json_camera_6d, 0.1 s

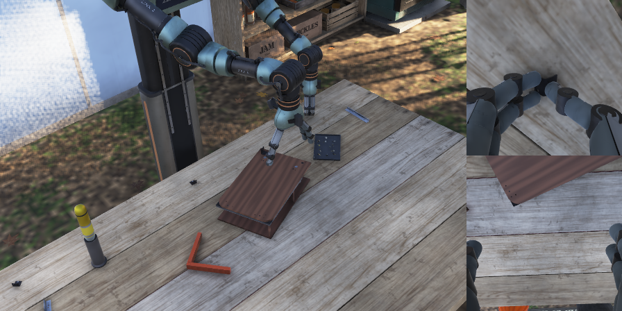R 158 -19 1506, 8 77 63, 77 -45 45, 126, tips 0 -75 146, 12 74 147, -12 74 147. L 301 -177 2115, 7 81 59, 12 -59 80, 4, tips 0 9 145, 12 -11 147, -12 -11 147. Base. Camera 2012, -8 -77 -63
{"right": {"position": [0.158, -0.019, 1.506], "rotation": [-0.630, -0.452, 0.631, 0.772, -0.446, 0.452], "gripper": 0.126, "thumb": [0.000, -0.075, 0.146], "index": [0.012, 0.074, 0.147], "middle": [-0.012, 0.074, 0.147]}, "left": {"position": [0.301, -0.177, 2.115], "rotation": [-0.991, -0.011, 0.136, 0.116, -0.591, 0.798], "gripper": 0.004, "thumb": [0.000, 0.009, 0.145], "index": [0.012, -0.011, 0.147], "middle": [-0.012, -0.011, 0.147]}, "base": [0.000, 0.000, 0.000]}

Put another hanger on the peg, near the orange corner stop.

{"right": {"position": [0.158, -0.019, 1.505], "rotation": [-0.630, -0.452, 0.631, 0.772, -0.447, 0.451], "gripper": 0.126, "thumb": [0.000, -0.075, 0.146], "index": [0.012, 0.074, 0.147], "middle": [-0.012, 0.074, 0.147]}, "left": {"position": [0.301, -0.178, 2.115], "rotation": [-0.990, -0.006, 0.140, 0.127, -0.458, 0.880], "gripper": 0.000, "thumb": [0.000, 0.004, 0.142], "index": [0.012, -0.007, 0.144], "middle": [-0.012, -0.006, 0.145]}, "base": [0.000, 0.000, 0.000]}
